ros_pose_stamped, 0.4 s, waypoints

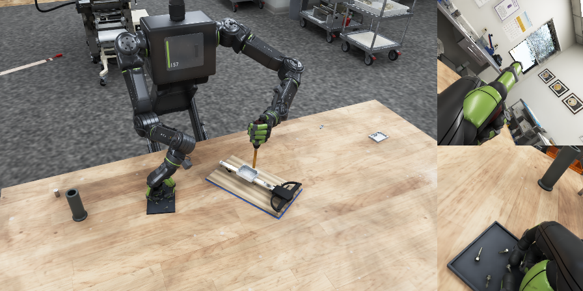R 555 -244 -2, 21 -1 -98, -2 -100 0, 4, tips 18 33 106, 19 61 108, 7 44 74, -10 40 66, -22 39 59. L 592 35 268, -1 -99 13, -99 -1 -12, 0, tips 68 -94 80, 22 -39 75, 5 -34 70, -11 -32 68, -29 -46 76. Base. Camera 1404 -378 907, -73 30 -62, 37 93 1
right_pose: {position: {x: 0.5546, y: -0.2435, z: -0.0020}, orientation: {x: 0.994, y: -0.011, z: 0.105, w: 0.002}}
right_gripper: {position: 0.0039}
right_thumb: {thumb_x: 0.0176, thumb_y: 0.0332, thumb_z: 0.1057}
right_index: {index_x: 0.0186, index_y: 0.0605, index_z: 0.1075}
right_middle: {middle_x: 0.0066, middle_y: 0.0438, middle_z: 0.0738}
right_ring: {ring_x: -0.0097, ring_y: 0.0401, ring_z: 0.0663}
right_little: {little_x: -0.0217, little_y: 0.0395, little_z: 0.0592}
left_pose: {position: {x: 0.5921, y: 0.0345, z: 0.2675}, orientation: {x: 0.434, y: -0.495, z: 0.562, w: 0.502}}
left_gripper: {position: 0.0000}
left_thumb: {thumb_x: 0.0680, thumb_y: -0.0943, thumb_z: 0.0796}
left_index: {index_x: 0.0218, index_y: -0.0391, index_z: 0.0755}
left_middle: {middle_x: 0.0047, middle_y: -0.0338, middle_z: 0.0700}
left_ring: {ring_x: -0.0110, ring_y: -0.0321, ring_z: 0.0682}
left_little: {little_x: -0.0288, little_y: -0.0458, little_z: 0.0756}
base: {forward: 0.0000, left: 0.0000, turn_left: 0.000}

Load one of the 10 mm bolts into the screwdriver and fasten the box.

right_pose: {position: {x: 0.5523, y: -0.2429, z: -0.0070}, orientation: {x: 0.995, y: -0.011, z: 0.103, w: 0.002}}
right_gripper: {position: 0.0009}
right_thumb: {thumb_x: 0.0181, thumb_y: 0.0364, thumb_z: 0.1047}
right_index: {index_x: 0.0185, index_y: 0.0581, index_z: 0.1063}
right_middle: {middle_x: 0.0066, middle_y: 0.0435, middle_z: 0.0732}
right_ring: {ring_x: -0.0097, ring_y: 0.0401, ring_z: 0.0643}
right_little: {little_x: -0.0214, little_y: 0.0396, little_z: 0.0585}
left_pose: {position: {x: 0.5928, y: 0.0342, z: 0.2674}, orientation: {x: 0.435, y: -0.496, z: 0.560, w: 0.501}}
left_thumb: {thumb_x: 0.0646, thumb_y: -0.0959, thumb_z: 0.0800}
left_index: {index_x: 0.0220, index_y: -0.0389, index_z: 0.0722}
left_middle: {middle_x: 0.0048, middle_y: -0.0356, middle_z: 0.0659}
left_ring: {ring_x: -0.0111, ring_y: -0.0339, ring_z: 0.0644}
left_little: {little_x: -0.0288, little_y: -0.0457, little_z: 0.0743}
base: {forward: 0.0000, left: 0.0001, turn_left: 0.001}
